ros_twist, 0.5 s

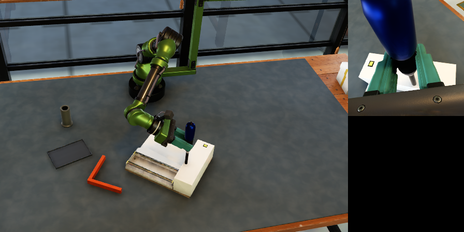R 520 48 182, 30 83 -46, 94 -34 1, 29. Camera 1477 -307 1243, -70 21 -68, 23 97 7

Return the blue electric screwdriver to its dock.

twist: {linear: {x: 0.000, y: 0.000, z: 0.000}, angular: {x: 0.00, y: 0.00, z: 0.00}}
gripper: {position: 0.000}
